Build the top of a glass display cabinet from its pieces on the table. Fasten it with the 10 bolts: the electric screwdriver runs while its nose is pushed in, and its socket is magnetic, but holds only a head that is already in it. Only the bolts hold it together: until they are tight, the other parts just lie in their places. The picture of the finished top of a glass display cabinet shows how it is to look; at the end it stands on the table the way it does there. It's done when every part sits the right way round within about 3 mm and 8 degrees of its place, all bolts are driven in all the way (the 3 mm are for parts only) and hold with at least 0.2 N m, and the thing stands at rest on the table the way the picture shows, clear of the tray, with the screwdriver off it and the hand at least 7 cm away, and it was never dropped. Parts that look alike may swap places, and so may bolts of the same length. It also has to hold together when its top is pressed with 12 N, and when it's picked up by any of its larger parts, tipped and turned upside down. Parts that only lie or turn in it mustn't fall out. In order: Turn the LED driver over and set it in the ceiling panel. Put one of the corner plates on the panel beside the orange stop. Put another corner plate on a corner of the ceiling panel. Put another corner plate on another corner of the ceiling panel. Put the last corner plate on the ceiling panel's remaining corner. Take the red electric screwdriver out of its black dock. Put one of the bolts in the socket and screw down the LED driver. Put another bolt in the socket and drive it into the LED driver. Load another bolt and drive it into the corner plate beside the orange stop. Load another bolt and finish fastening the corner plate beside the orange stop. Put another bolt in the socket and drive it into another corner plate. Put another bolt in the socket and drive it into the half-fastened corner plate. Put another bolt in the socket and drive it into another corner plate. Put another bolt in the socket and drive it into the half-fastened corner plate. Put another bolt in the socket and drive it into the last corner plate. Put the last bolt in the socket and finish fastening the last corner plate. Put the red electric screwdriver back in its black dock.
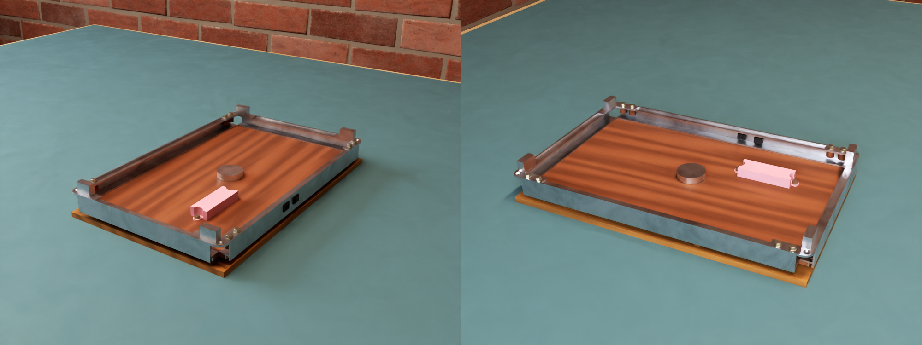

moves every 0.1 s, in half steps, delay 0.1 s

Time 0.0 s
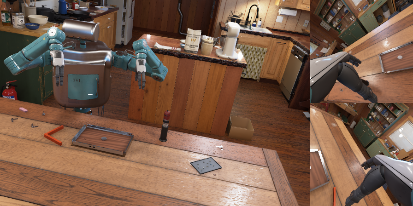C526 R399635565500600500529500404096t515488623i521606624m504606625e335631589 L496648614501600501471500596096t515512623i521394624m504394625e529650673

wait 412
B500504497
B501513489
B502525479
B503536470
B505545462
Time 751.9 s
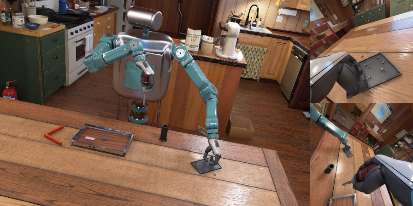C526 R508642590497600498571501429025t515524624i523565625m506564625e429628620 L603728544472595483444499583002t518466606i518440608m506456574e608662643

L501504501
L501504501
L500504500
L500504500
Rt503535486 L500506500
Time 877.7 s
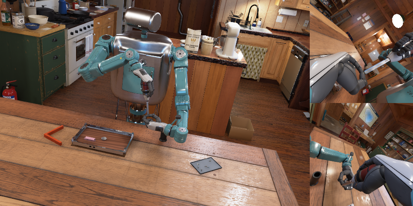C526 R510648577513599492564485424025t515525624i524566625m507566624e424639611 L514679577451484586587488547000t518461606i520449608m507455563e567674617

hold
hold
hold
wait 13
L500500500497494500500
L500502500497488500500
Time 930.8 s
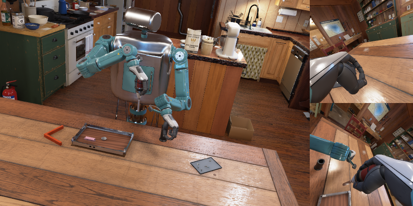C526 R502645577497600497569500428025t515525624i523566625m506566624e424632609 L546696544493592462426521564000t517460606i520449608m507456565e571684636

L601530511505464509500
R501496501 L597534512504466507500e523500517
L593536513504468507500
L591540515504470507500
L593542516504470507500
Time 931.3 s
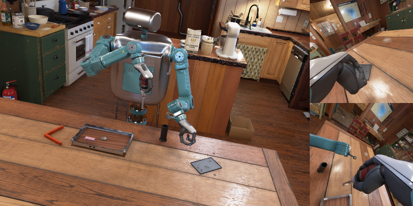C526 R506642578496600499571502430025t515525624i523566625m506566624e428629608 L575706548497593464407511535000t517460606i520449608m507456564e577684642

L590546519504472507500
L585546520503474506500e520496517
L580546520503478506500
L571542516501480504500
L560536513501482504500
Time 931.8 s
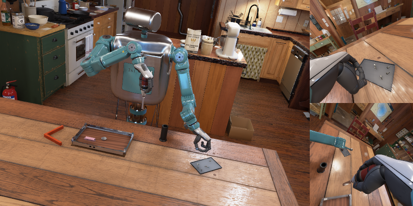C526 R506642578496600499571502430025t515525624i523566625m506566624e428629608 L596717552499594466401504515000t517460606i520449608m507456564e581683645

L552530510501486504500
L535520506501492501500
L514508504500496500500
R500498500
hold
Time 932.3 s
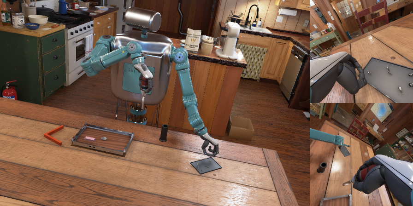C526 R506642578496600499571502430025t515525624i523566625m506566624e428629608 L607723554500594467400501504000t517460606i520449608m507456564e583683646

L500500500
hold
hold
R500498500
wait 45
L497504497500494500500
L497506494500488500500
L497508494500488500500
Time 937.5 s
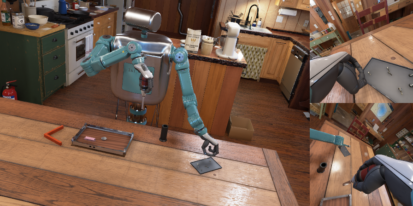C526 R506642578496600499571502430025t515525624i523566625m506566624e428629608 L607724554501594467400501501000t517460606i520449608m507456564e581683644

L499508493500490500500
L499510496500492500500
L499508496500494500500
L499508499500496500500
L499508499500496500500
